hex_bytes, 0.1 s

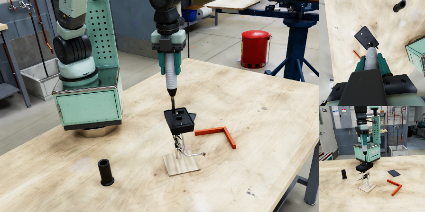R 5 364 877, 0 100 0, -96 0 28, 36. Camera 727, -4 49 87, 100 9 0

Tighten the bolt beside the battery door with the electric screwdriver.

800800800800800800FFF
